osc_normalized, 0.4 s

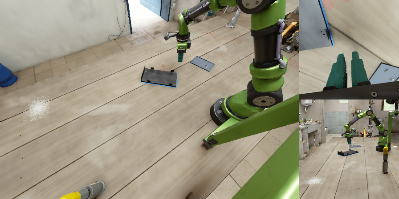R 408 -10 87, -10 -9 -99, 73 -69 -1, 14. Camera 37 463 531, 43 -28 -85, -55 -84 0

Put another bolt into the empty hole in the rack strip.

[-0.024, -0.358, -0.014, -0.103, 0.141, -0.640, 0.70]
